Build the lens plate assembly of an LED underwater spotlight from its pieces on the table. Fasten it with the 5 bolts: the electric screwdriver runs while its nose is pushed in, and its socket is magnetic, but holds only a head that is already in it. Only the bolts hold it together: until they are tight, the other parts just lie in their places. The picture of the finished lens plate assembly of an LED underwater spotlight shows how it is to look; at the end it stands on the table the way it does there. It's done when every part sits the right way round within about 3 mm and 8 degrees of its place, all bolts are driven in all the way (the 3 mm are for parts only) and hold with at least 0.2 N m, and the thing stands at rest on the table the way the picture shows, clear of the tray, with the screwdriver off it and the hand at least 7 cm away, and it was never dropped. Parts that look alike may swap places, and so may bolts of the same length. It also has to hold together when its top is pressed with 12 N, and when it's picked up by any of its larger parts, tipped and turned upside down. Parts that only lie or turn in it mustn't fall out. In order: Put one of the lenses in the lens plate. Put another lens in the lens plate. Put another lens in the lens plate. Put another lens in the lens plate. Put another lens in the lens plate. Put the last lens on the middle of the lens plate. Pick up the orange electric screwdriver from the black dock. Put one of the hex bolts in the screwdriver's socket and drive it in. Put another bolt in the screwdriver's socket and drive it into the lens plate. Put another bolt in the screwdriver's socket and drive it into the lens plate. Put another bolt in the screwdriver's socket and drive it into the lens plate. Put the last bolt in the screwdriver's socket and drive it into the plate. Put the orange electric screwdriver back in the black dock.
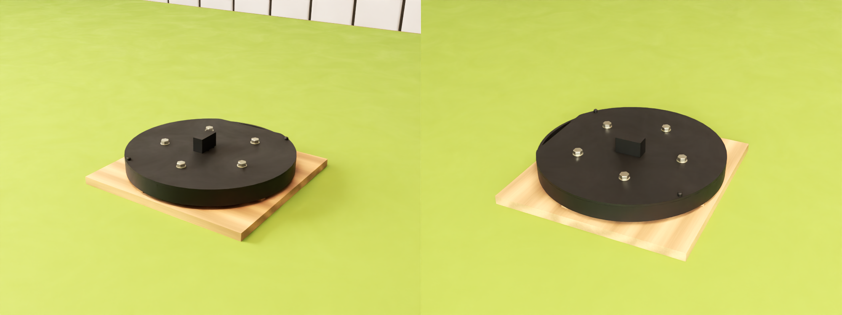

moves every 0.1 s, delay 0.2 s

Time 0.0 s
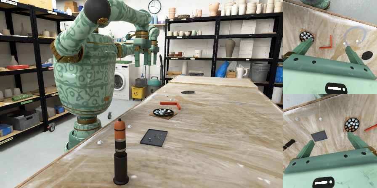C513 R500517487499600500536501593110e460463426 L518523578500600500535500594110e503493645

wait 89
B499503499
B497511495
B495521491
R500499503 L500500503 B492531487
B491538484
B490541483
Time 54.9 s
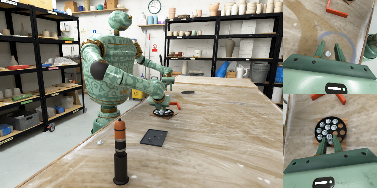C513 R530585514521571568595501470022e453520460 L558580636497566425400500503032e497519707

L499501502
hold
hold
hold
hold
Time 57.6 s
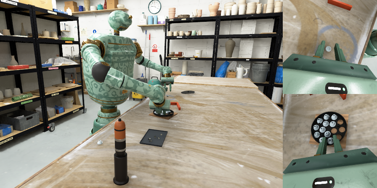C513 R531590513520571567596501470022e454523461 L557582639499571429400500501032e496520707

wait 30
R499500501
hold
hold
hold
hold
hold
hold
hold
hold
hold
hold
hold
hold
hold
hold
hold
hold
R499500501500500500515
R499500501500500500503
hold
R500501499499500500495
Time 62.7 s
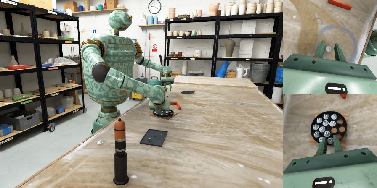C513 R531591513521571567595500470023e454523462 L557582639499571429400500501032e496520707

hold
R500499500500500500496
R500497500
R500494500
R500491500
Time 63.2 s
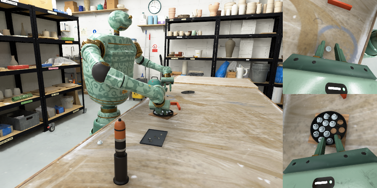C513 R531591513520572567596500471027e454523462 L557582639499571429400500501032e496520707

R500491500
R500493500
hold
hold
hold
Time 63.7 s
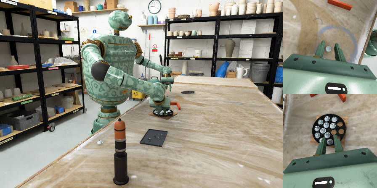C513 R531587513520571567596500470025e454521461 L557582639499571429400500501032e496520707

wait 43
L500502500
L499508500e499507499
Re500499498 L499514500e498513497
L499519500
L499520500
L498519500
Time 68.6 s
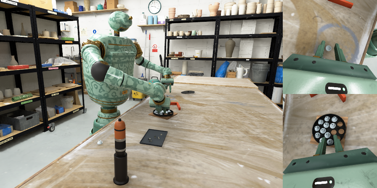C513 R531587513520571567595501470025e454521460 L557586639499571429400500501032e496523707

L500513499
L499507500
L499503501
hold
hold
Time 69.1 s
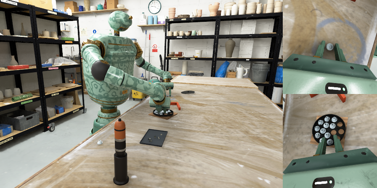C513 R531587513520571567596500470025e454521460 L557594638499571429400500502032e497526705

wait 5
L499502501500500500495
hold
L500502501501500500500
L500502501501500500495
hold
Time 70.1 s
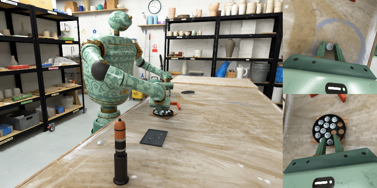C513 R531587513520571567596500470025e454521460 L557594638499570429400500501028e497526705

L500502500501500500495
hold
hold
L500501500500500500500
L500501500500500500495
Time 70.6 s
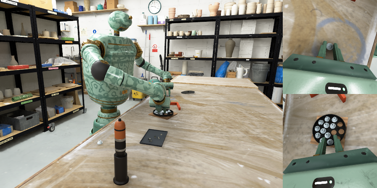C513 R531587513520571567596500470025e454521460 L557594638499571429400500502022e497526705

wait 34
R499498500501501500500
R499495501504502500500 L499498499
R498492502509505500500 L499492497500499502500
R497488503516510501500 L498484491498496507500
R495485502522515503500 L497476483496494513500
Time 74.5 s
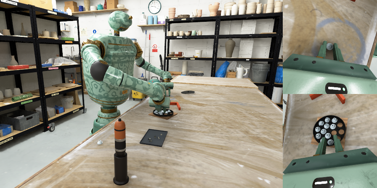C513 R531586514522569569595502468025e453521460 L557593638498571429400499501022e497526705

R494484501528518504500 L495471473496492519500
R493485500531521506500 L494470465495490523500
R492487498532523509500 L492472459495490523500
R491489496532523511507 L491475456496490521500
R490490494531522513500 L490479454497492518500
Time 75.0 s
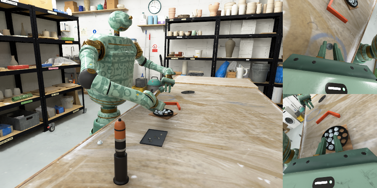C513 R528578514542536583580528447025e440530459 L554580625488564424406468488022e502523705

R490492494531521515500 L490482453497493516500e525501491
R491493495531520517500 L490484452498493515500
R491494496531520518500 L491485452498493514500
R492495496530519520500e473505503 L491487452498494512500
R493496497530517521500 L491488452498494511500
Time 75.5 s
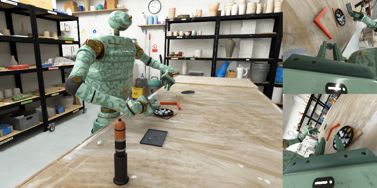C513 R523574512568506573544575452032e422539462 L549570600480556420423440478022e516522701

R494497499529515522500 L492490452499494510500
R494496502529514523500 L491490450499494510500
R495497504529512523500 L490490448498494510500e513542464
R497497505530511524500 L489491447498494510500
R498498507530510525500 L490493447499493510500
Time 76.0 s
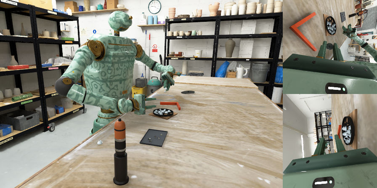C513 R520572511586504552498600495032e410540464 L544565575477550416440425472022e528533689

R497498509529510525500 L490493447499493510500
R497498510529508525500 L489494448498492511500
R497497511529507525500 L489495451498491511500
R497497512529506525500 L490496456498491512500
R496498513529505525500 L493496465498491511500
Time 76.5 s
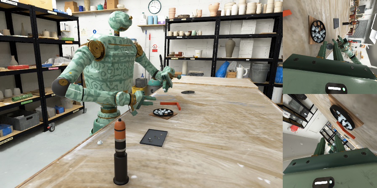C513 R519571515589519542460577550032e405541466 L538562547479543412460414467022e534551666

R496498512530504526500e506498497 L496497476498493509500
R495499512529504526500 L498499487499495506500
R496498512527503525500 L499500495
R499497512524501522500
R505495512518501517500
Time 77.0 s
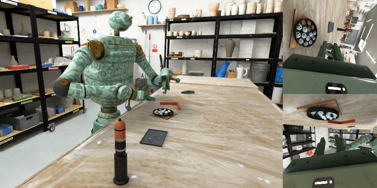C513 R517571522580535549443516581032e406542466 L535560533483538409479409465022e531561651

R511493513512500511500
R516491513506500506500 L499500500
R517490512
R513493508500500500500
R507496504
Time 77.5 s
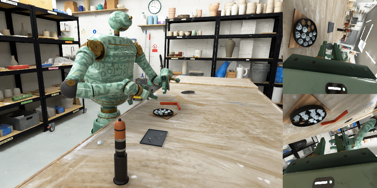C513 R522567528572539558444482581032e415543465 L535561533483538409478409465022e530561650

R503498502
R501499501
hold
hold
hold
hold
